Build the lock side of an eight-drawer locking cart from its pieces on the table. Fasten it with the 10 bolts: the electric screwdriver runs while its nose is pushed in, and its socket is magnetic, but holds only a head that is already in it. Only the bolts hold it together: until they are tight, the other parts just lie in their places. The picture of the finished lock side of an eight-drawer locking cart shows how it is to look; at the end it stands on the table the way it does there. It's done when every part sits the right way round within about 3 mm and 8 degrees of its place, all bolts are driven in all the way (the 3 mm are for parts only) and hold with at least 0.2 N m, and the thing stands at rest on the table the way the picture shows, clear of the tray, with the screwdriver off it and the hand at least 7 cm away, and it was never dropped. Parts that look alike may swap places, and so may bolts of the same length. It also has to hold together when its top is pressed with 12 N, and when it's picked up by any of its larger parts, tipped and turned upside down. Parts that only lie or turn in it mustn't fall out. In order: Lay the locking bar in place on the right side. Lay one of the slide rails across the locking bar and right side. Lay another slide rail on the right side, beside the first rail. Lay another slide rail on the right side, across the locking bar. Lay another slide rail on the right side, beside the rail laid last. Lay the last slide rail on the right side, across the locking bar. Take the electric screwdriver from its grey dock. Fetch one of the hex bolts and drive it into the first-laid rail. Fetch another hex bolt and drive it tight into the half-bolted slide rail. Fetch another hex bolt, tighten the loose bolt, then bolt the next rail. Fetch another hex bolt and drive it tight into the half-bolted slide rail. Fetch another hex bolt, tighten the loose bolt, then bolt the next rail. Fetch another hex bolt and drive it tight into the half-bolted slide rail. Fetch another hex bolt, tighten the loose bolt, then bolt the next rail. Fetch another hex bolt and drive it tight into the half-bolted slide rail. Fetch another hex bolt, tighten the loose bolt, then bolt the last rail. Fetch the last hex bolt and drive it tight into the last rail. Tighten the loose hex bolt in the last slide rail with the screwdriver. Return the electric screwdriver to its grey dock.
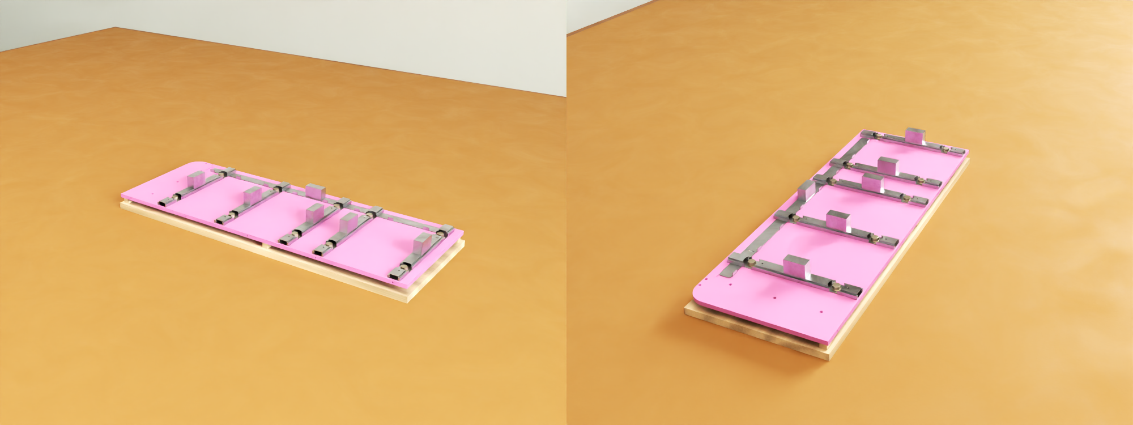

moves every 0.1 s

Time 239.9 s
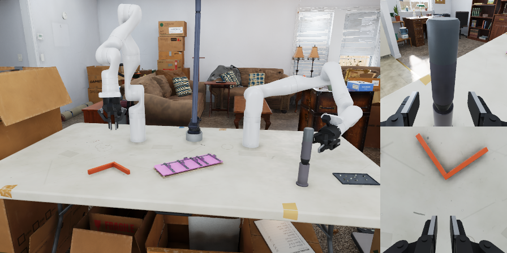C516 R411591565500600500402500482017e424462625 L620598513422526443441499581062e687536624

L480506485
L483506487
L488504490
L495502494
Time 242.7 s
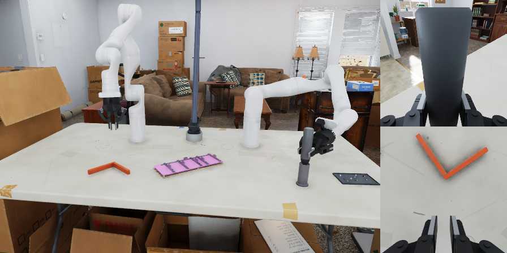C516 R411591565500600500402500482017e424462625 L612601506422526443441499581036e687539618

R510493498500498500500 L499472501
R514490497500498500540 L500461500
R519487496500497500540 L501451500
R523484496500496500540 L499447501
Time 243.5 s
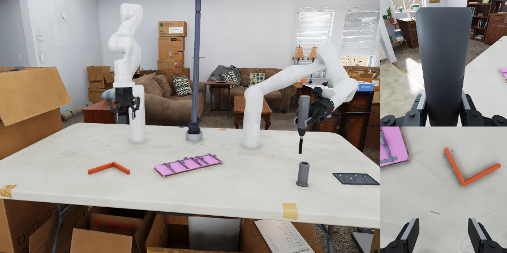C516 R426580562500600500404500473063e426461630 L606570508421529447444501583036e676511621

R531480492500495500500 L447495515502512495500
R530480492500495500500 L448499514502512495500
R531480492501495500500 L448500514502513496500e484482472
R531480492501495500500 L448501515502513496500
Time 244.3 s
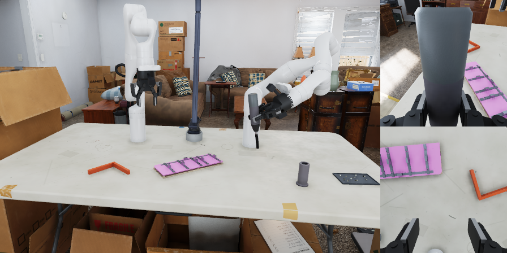C516 R454561555500600500409500458063e431462628 L559570522411541482481500598036e663499598

R531483492501495500500 L448504517501513500500
R533483493500495500500 L448505516501513501500
R532483493500494500500 L448505517501514501500
R532482492500494500500 L449505517501514502500
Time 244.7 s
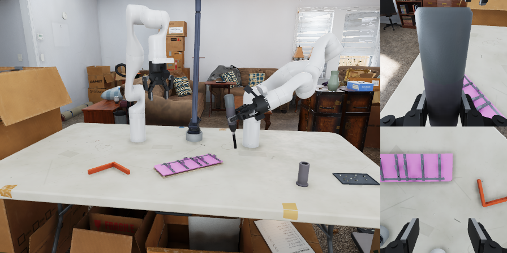C516 R467554552500600500413500452063e435464623 L537572529409541501500499600036e657502580

R531484493500495500500 L449505516501513503500
R531486494500495500500 L449505515501512504500
R529487493500495500500 L449505515501512504500
R528488493501495500500 L449506516501512505500e470523452
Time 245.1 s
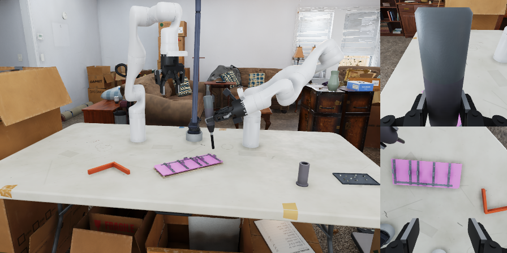C516 R478548550500600500416500446063e441466617 L518574536409538516517498599036e647510560

R525489493500496500500 L450506515501512506500
R524493494500496500500 L453506513500511506500
R519499495 L459505511500509506500
R514506497501498500500 L466504511501507505500
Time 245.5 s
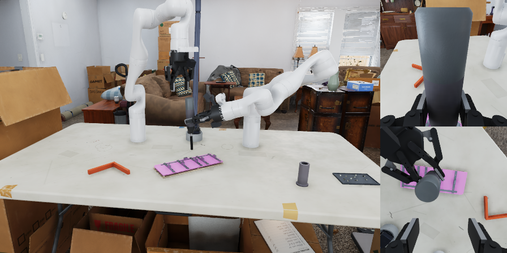C516 R489544547499600500419499441063e446469611 L496577543411529534535499594036e634521542

R507508498 L477502507501505504500
R502506499 L487500504500503502500
R499503500 L495500501
hold
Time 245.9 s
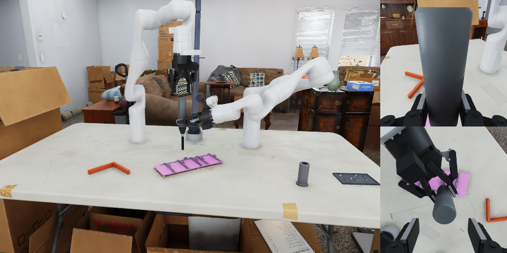C516 R491547546499600501420500440063e448470610 L489578545412526539540500592036e628526536

R500500500
hold
hold
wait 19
R500502500
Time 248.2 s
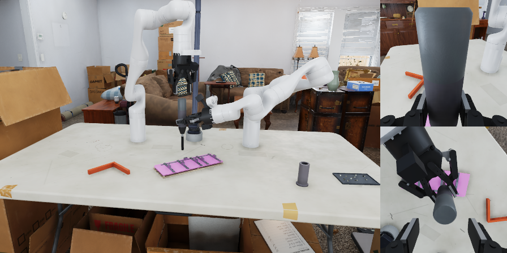C516 R491547546499600501420500440063e447470610 L489578545412526539540499592036e628526536

R500505500
R500511499
R499518499
R498524499
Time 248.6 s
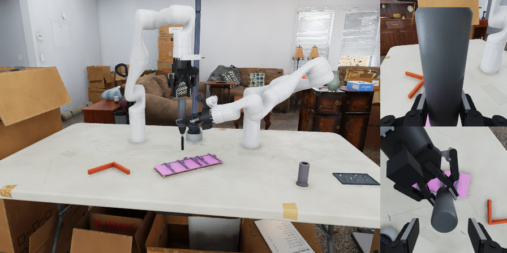C516 R491553546499600501420500440063e447470610 L489578545412526539540500592036e628526536

R499524499
R500521500
R500516501
R500510500
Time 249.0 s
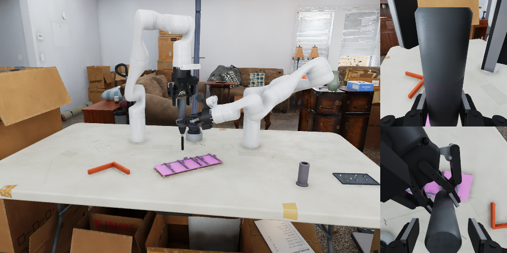C516 R490561546499600501420500440063e448471609 L489578545412526539540499592036e628526536

hold
hold
R500500500499500500460
R500500500499500500460
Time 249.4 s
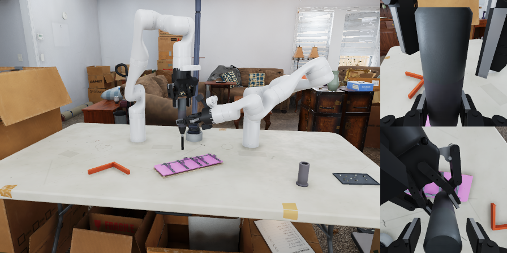C516 R491561546499600500420500440049e448471609 L489578545412526539540500592036e628526536

R500499501500500500460
R500500500500500500462
R500500500
hold
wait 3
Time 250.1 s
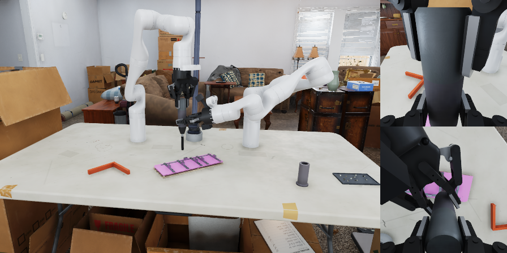C516 R491561546500600500420500440037e447470610 L489578545412526539540500592036e628526536

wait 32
L500500500500500500526
hold
hold
hold
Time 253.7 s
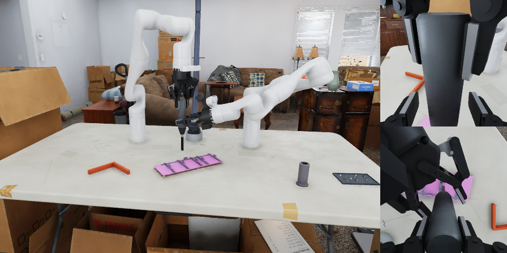C516 R491562546499600500420500440037e448471609 L489578545412526539540500592064e628526536

hold
hold
L503499499
L507498497
L516496493
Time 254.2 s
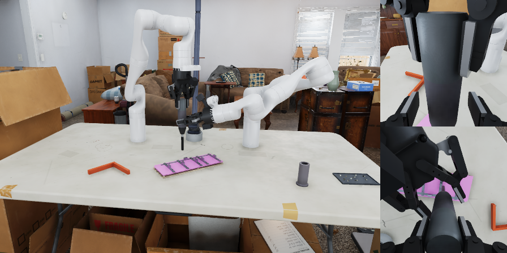C516 R491562546499600500420500440037e448470610 L489578545412526539540499592063e629526537

L527495491501500499500
L538496488503499496500
L546499488504498493500
L551504488505497489500
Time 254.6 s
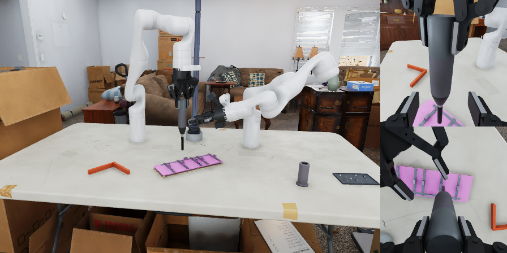C516 R491562546500600500420500440037e447470610 L504576540412530538538495592063e637520544

L553507490507497487500
L553509493508496486500e506468528
L555511493508495485500
L556511493507494484500
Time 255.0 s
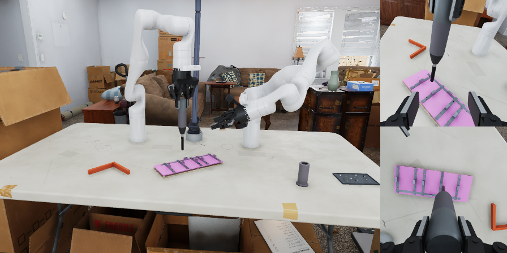C516 R491562546500600500420500440037e447470610 L524579536416541536531481593063e641507556

L556511493507494484500
L555512495507494484460
L555513495507493484460
L555514495507492484460
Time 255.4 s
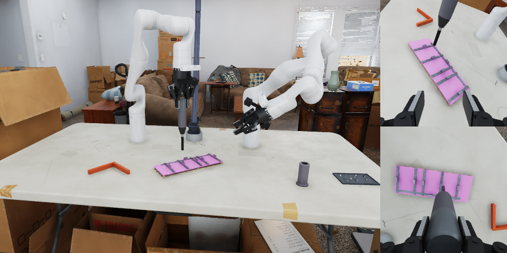C516 R491562546499600500420500440037e448470610 L547584533423555533516466593051e642497566

L555515495507491484470
L556514495506491485500
L556513494506491485500
L556513493505490485500
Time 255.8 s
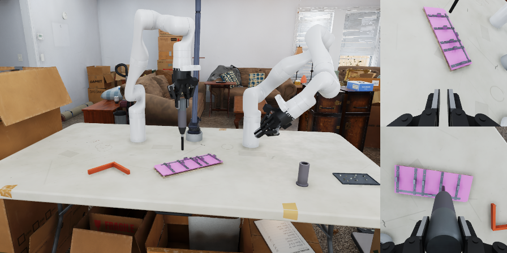C516 R491562546499600500420500440037e447470610 L570590531432568529495457590010e641492573

L555513494505490485500
L555514494504489485500
L554513495504489485500
L554513494503489485500
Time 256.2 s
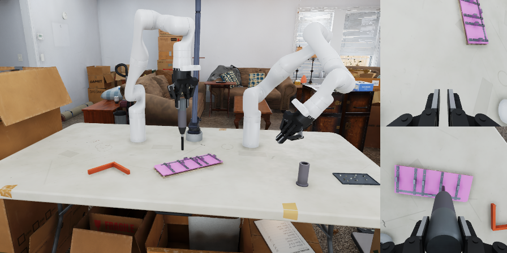C516 R491562546499600500420500440037e447470610 L593595528443579523472455585010e640489576

L553513493503489486500
L553514493503488486500
L554514493502487486500
L554514493501487486500
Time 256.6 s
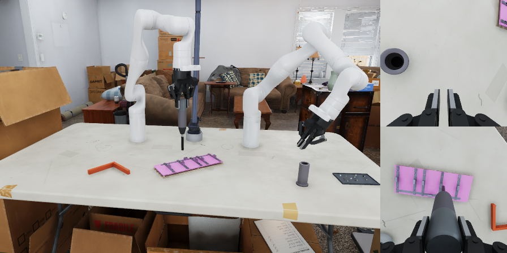C516 R491562546500600500420500440037e447470610 L615601525456588519449459576010e640488576

L555514492501487487500
L554515492500488487500
L554517492500487487500
L555517491499487487500
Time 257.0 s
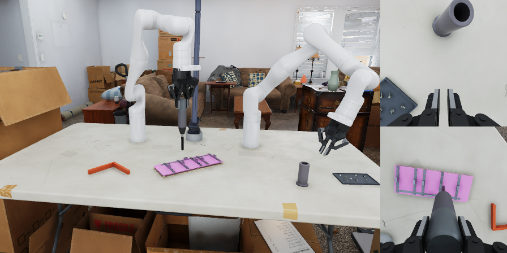C516 R491562546500600500420500440037e447470610 L638607521470595512430470564010e641490575

L555517492499486488500
L554516494498486488500
L551517496498487489500
L547517496497488489500
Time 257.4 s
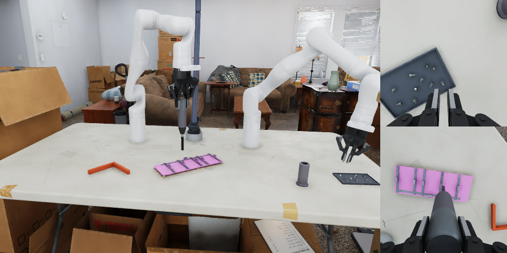C516 R491562546500600500420500440037e447470610 L664615518486599506413485547010e644494573

L545516495497488490500
L539517495497490492500
L532518496498492493500
L521517497498495495500
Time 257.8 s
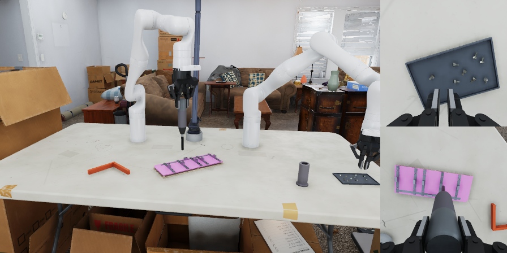C516 R491562546500600500420500440037e447470610 L680622516497600501406497533010e647498571

L510515498499497497500
L503510499
hold
hold
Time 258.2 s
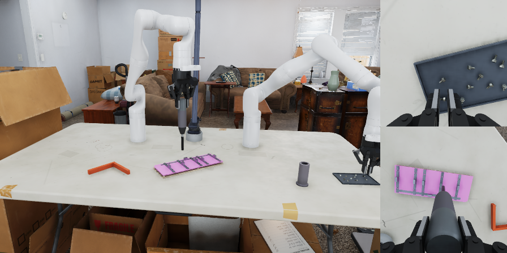C516 R491562546499600500420500440037e448470610 L683626516499600500405499531010e648500569

hold
L500500500
hold
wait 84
L498499501500502500500
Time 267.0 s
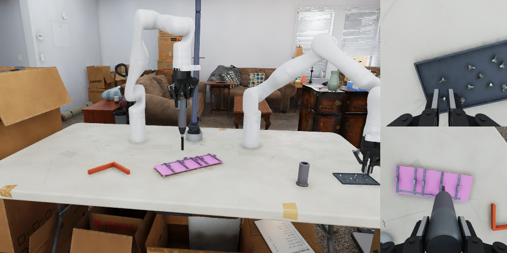C516 R491562546499600500420500440037e447470610 L683626516500600500405500531010e648500569

L496498502500505500500
L492496504500510500500
L488494505500515500500
L483493507500520500500
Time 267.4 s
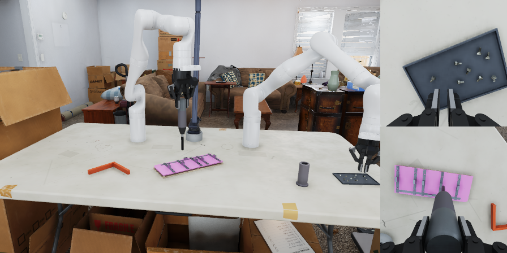C516 R491562546499600500420500440037e447470610 L679624517500600500412500547010e647498571

L481491508500523500500
L479491510500525500500
L479492510500524500500
L483500508500521500500
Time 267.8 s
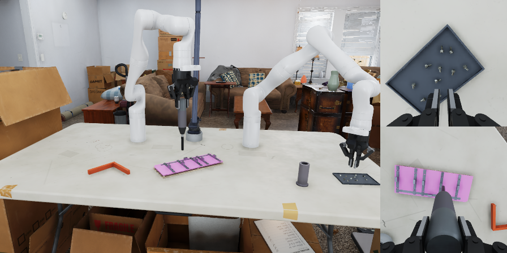C516 R491562546499600500420500440037e448470610 L670621521500600500433500574010e644492577

L487508506500516501500
L492513504500508501500e507505502
L497512501
L499507500500500500500
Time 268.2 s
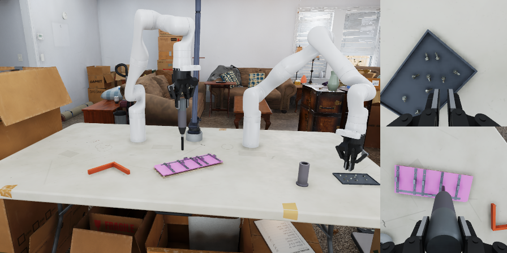C516 R491562546499600500420500440037e447470610 L668625523500600500441500581010e646492578

L500503500
hold
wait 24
L500501500
L500504500
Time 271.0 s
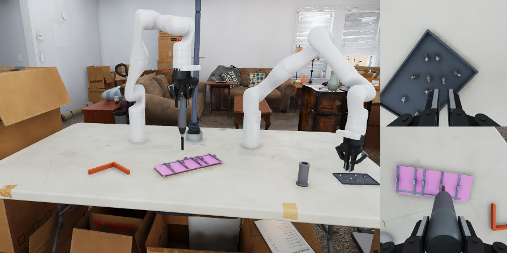C516 R491562546499600500420500440037e447470610 L668626523500600500441500581010e646493577

L500508500
L499512500
L499514499
L500513500
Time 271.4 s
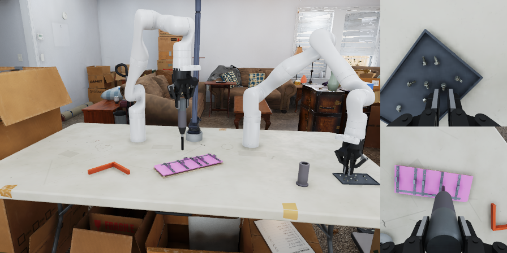C516 R491562546499600500420500440037e447470610 L667630523500600500441500581010e647495575

L501508501
L501503501
L500502500
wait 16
L500501500500501500495
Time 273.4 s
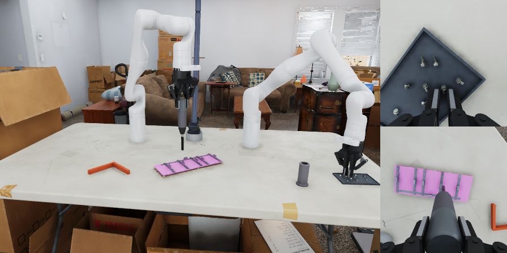C516 R491562546499600500420500440037e447470610 L668632523500600500441500581010e648496575

L500501500500501500495
L500501500500500500495
hold
L500498500
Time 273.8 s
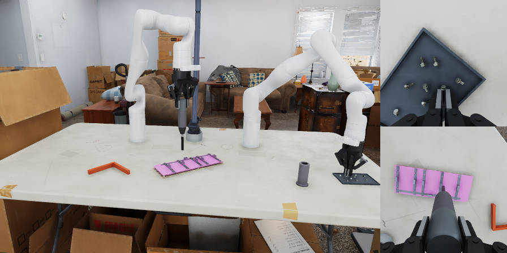C516 R491562546499600500420500440037e447470610 L668632523500600500442500581002e648496575

hold
L500501500
hold
hold
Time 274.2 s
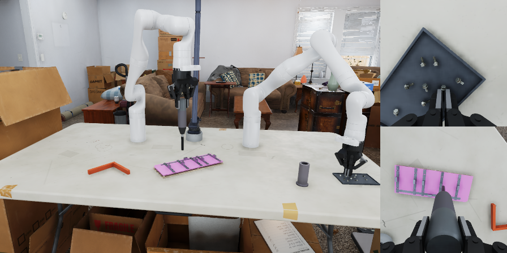C516 R491562546499600500420500440037e447470610 L668632523500600500442500581002e648496575

hold
hold
hold
hold
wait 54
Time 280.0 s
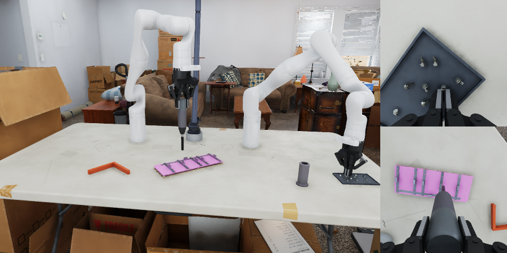C516 R491562546499600500420500440037e447470610 L668632523500600500442500581002e648496575

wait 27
R500498500 L500496500
L499490500
R500497500 L497479498500496501500
R500496500 L492471497500492502500
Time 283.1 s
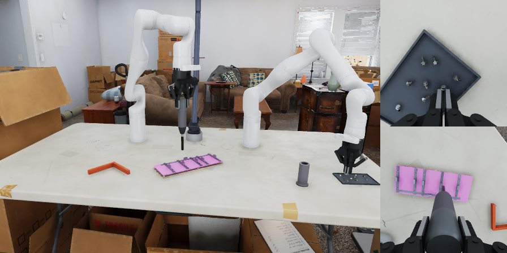C516 R491561546499600500420500440037e447470610 L667628523499600500440499580002e647494576

R499495500 L484470495500485503500
R499494500 L475473494500479505500
R499492500 L469478494501475506500
R500492500 L469481494501474506500
